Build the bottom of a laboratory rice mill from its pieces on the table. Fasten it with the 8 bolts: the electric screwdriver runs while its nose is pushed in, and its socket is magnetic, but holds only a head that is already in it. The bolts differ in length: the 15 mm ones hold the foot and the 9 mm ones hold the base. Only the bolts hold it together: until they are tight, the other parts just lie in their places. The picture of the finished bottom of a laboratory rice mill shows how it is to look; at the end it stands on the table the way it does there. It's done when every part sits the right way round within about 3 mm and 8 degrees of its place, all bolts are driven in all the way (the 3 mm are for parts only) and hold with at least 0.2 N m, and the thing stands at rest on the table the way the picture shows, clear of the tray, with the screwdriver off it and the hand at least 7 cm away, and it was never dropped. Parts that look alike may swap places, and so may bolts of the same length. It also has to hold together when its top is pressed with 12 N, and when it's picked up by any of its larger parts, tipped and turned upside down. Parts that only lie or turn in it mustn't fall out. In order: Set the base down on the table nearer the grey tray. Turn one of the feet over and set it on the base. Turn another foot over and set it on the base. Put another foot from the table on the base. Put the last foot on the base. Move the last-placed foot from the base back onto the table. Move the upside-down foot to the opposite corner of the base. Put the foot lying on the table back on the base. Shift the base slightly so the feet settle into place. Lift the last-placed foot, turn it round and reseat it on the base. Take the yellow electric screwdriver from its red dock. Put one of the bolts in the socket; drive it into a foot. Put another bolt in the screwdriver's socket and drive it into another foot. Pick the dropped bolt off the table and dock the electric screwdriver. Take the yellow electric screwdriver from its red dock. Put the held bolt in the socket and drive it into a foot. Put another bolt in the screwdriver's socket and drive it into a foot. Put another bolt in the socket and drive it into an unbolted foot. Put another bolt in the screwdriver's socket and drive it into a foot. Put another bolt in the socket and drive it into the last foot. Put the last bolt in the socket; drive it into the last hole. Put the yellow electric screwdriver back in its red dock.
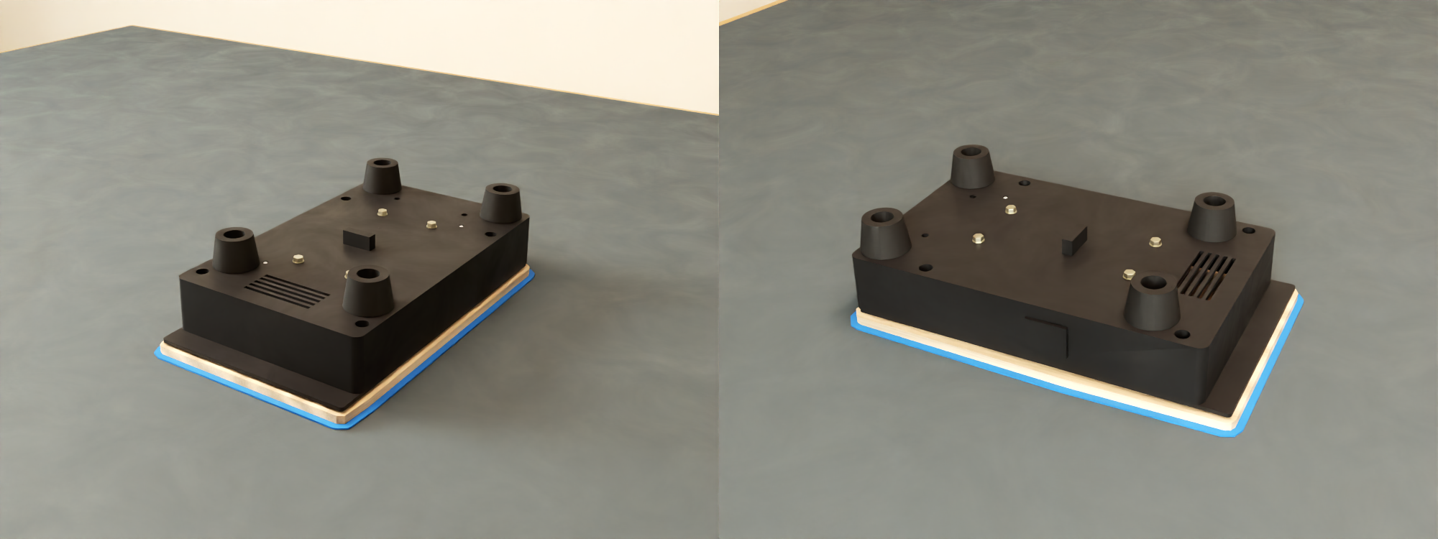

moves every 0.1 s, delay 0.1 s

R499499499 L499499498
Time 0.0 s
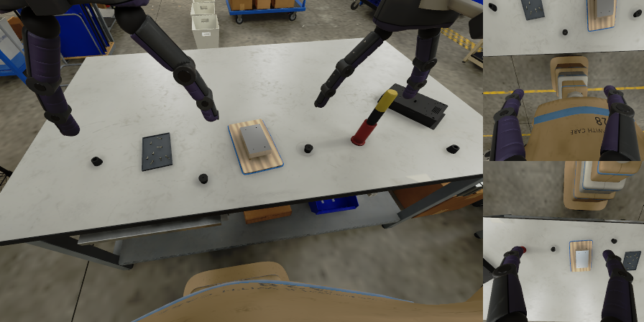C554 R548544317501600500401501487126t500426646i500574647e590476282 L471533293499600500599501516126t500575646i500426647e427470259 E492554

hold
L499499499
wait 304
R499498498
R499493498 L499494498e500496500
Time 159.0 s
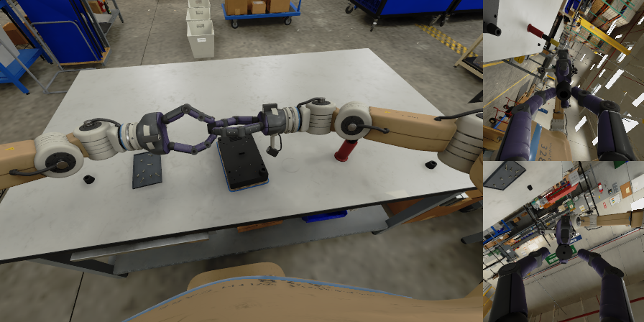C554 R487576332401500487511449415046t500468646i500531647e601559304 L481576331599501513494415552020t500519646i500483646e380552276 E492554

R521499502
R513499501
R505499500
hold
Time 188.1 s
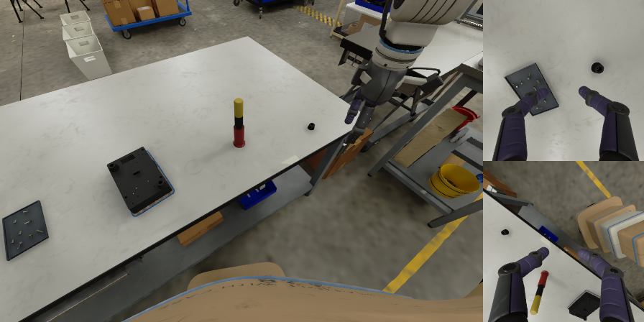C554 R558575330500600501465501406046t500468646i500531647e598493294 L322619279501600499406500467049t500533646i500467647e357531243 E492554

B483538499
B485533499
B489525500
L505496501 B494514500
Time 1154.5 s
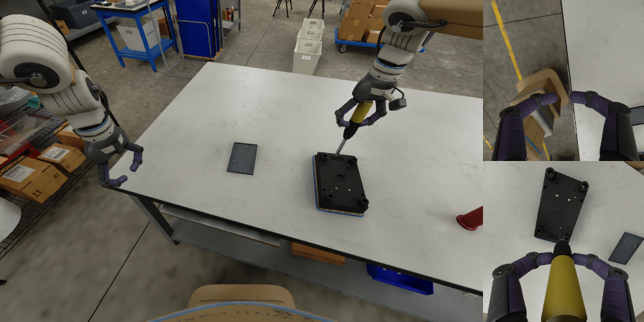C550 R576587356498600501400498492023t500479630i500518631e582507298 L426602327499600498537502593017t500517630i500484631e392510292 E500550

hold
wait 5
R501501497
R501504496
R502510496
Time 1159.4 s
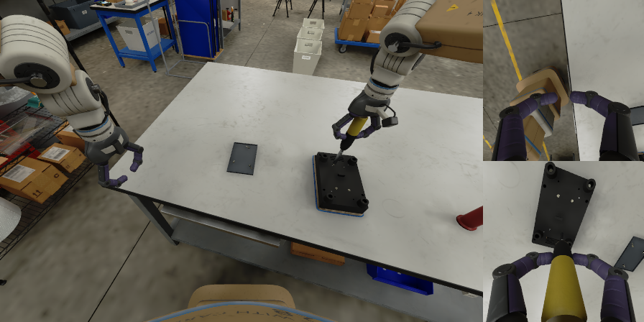C550 R577597354498600501400498492023t500479629i500518631e587513299 L426602327499600498537502593017t500517630i500484631e392510292 E500550

hold
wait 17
Ri500471479
hold
hold
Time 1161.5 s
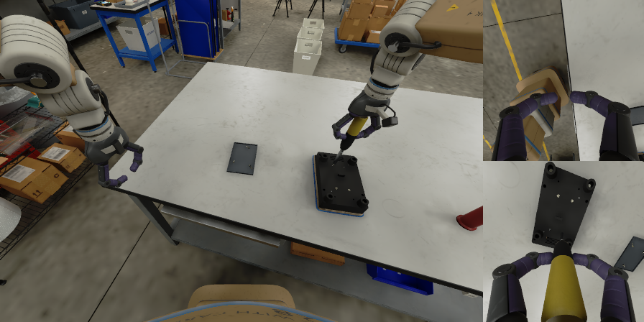C550 R577597354498600501400498492023t500479629i500518631e587513299 L426602327499600498537502593017t500517630i500484631e392510292 E500550

hold
hold
hold
hold
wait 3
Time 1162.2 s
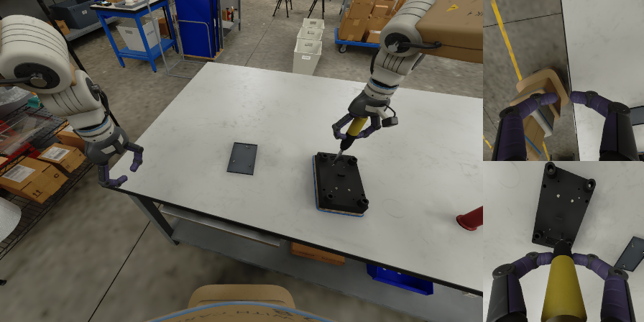C550 R577597354498600501400498492023t500479629i500518631e587513299 L426602327499600498537502593017t500517630i500484631e392510292 E500550

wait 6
R500499498
R499500498
R499501499
R499501499
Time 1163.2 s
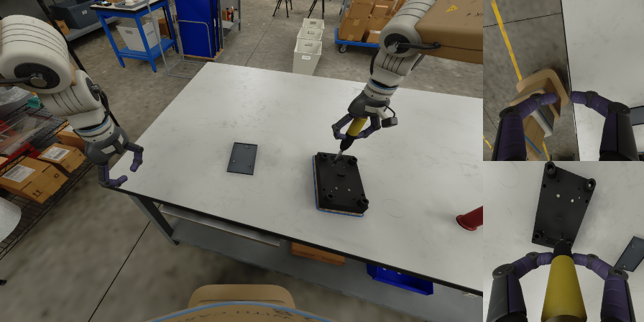C550 R577597354498600501400498492023t500479629i500518631e587514299 L426602327499600498537502593017t500517630i500484631e392510292 E500550

R499501498
R500500498
R500500498
R500501498
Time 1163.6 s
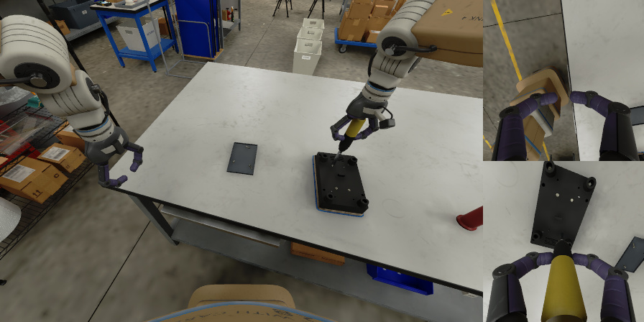C550 R577598355498600501400498492023t500479629i500518631e587514299 L426602327499600498537502593017t500517630i500484631e392510292 E500550

R500501498
R500501498e497509503
R500501498
hold
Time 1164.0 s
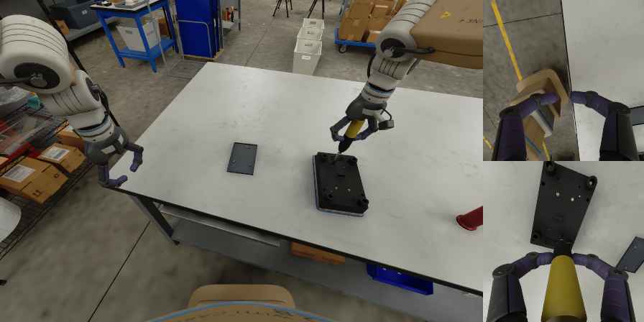C550 R577599355498600501400498492023t500479629i500518631e587516300 L426602327499600498537502593017t500517630i500484631e392510292 E500550

R500498498
hold
R500498498
hold
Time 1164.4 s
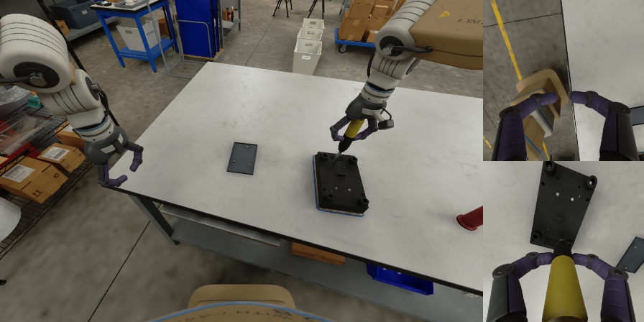C550 R577599355498600501400498492023t500479629i500518631e586516300 L426602327499600498537502593017t500517630i500484631e392510292 E500550

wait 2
R500499498
R500502497
R500505497
R500506497t500519489
R500505498
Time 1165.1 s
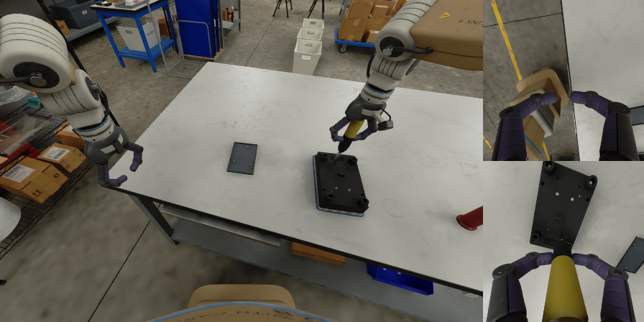C550 R577600355498600501400498492023t500479629i500518630e587517300 L426602327499600498537502593017t500517630i500484631e392510292 E500550

hold
R501505498
R501506497
Ri500471480
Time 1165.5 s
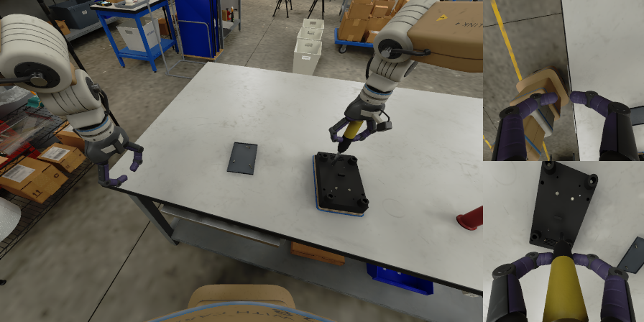C550 R577601355498600502400498492023t500479629i500518630e587517301 L426602327499600498537502593017t500517630i500484631e392510292 E500550

hold
R500506498
hold
R501506497
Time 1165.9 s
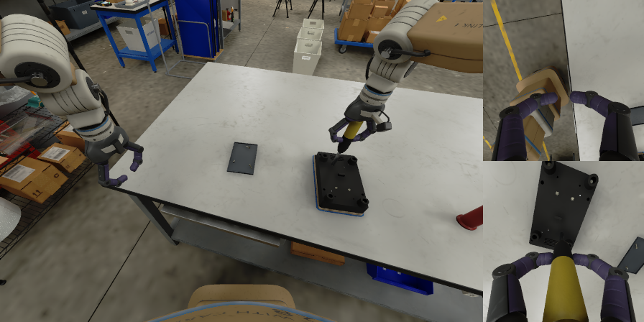C550 R577601355498600502400498492023t500479629i500519630e587517301 L426602327499600498537502593017t500517630i500484631e392510292 E500550

hold
R501506497
hold
R501507497
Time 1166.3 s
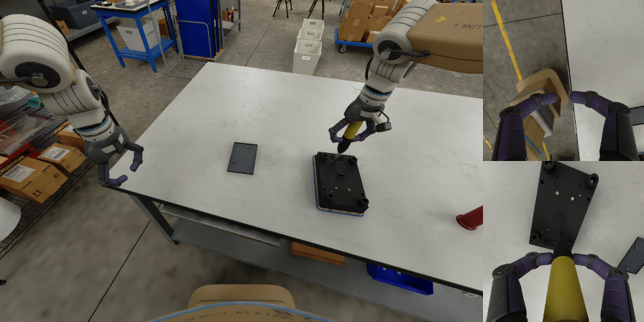C550 R577601355498600502400498492023t500479629i500519630e587517301 L426602327499600498537502593017t500517630i500484631e393510292 E500550

hold
hold
hold
hold
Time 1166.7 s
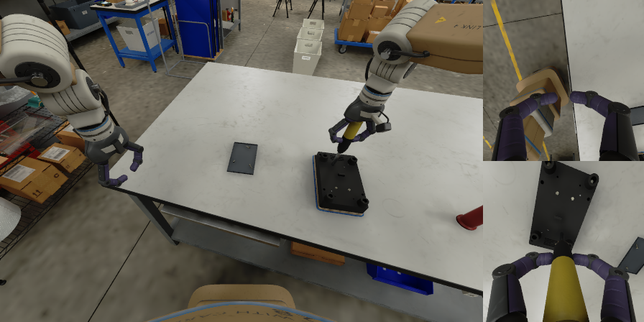C550 R577601355498600502400498492023t500479628i500519630e587518301 L426602327499600498537502593017t500517630i500484631e393510292 E500550

hold
hold
hold
R500506497
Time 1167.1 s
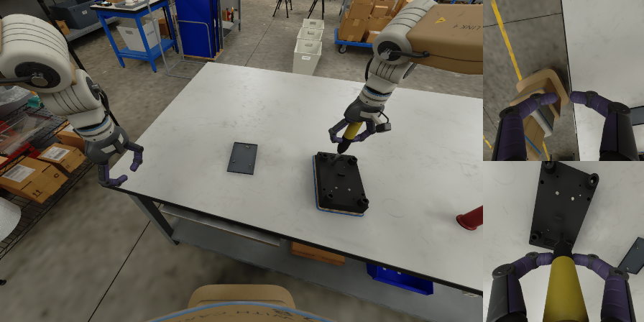C550 R577601355498600502400498492023t500479628i500519630e587518301 L426602327499600498537502593017t500517630i500484631e393510292 E500550

hold
R501507497
hold
hold
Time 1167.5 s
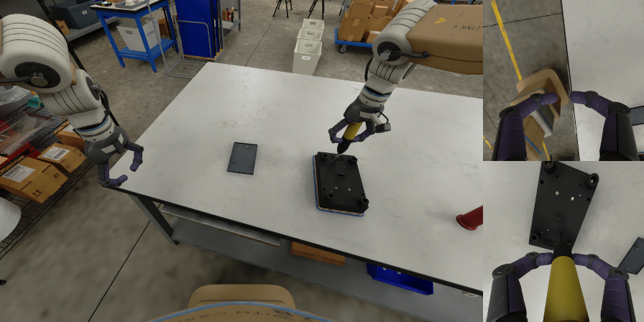C550 R577602355498600502400498492023t500479628i500519630e587518301 L426602327499600498537502593017t500517630i500484631e393510292 E500550

hold
hold
hold
hold
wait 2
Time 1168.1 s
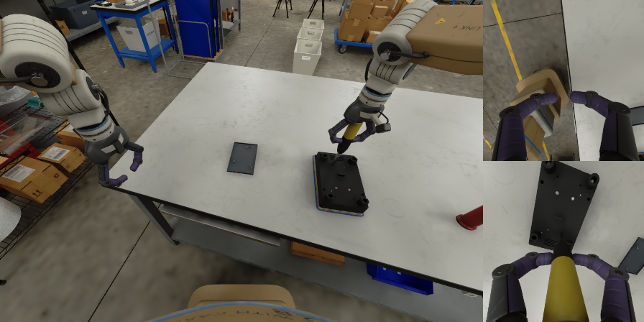C550 R577602355498600502400498492023t500479628i500519630e587518301 L426602327499600498537502593017t500517630i500484631e393510292 E500550

hold
hold
hold
hold
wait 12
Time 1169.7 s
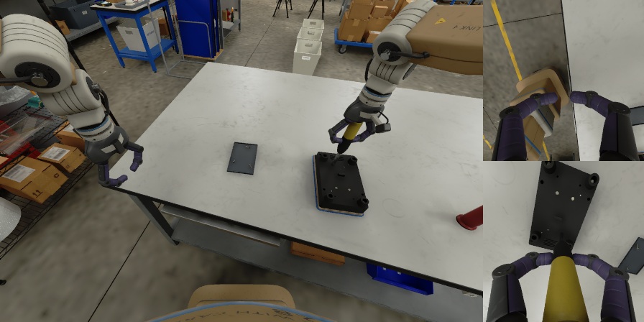C550 R577602355498600502400498492023t500479628i500519630e587518301 L426602327499600498537502593017t500517630i500484631e393510292 E500550

hold
hold
hold
hold
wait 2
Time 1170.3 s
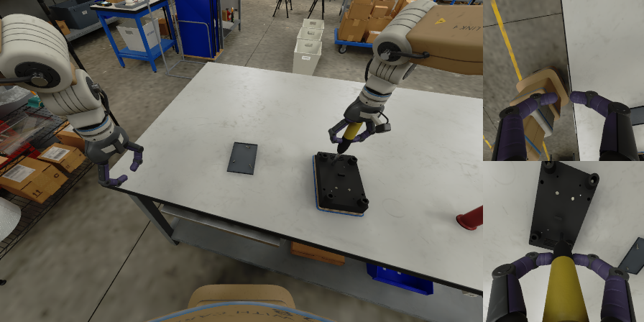C550 R577602355498600502400498492023t500479628i500519630e587518301 L426602327499600498537502593017t500517630i500484631e393510292 E500550

hold
hold
hold
hold
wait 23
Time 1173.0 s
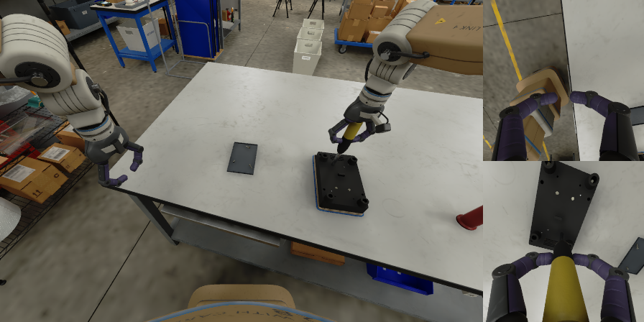C550 R577602355498600502400498492023t500479628i500519630e587518301 L426602327499600498537502593017t500517630i500484631e393510292 E500550

hold
hold
hold
hold
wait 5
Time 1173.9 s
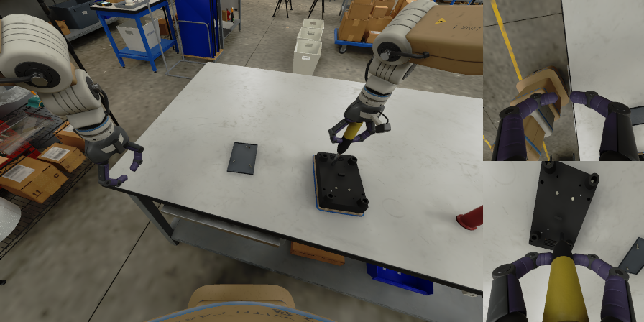C550 R577602355498600502400498492023t500479628i500519630e587518301 L426602327499600498537502593017t500517630i500484631e393510292 E500550

hold
hold
hold
hold
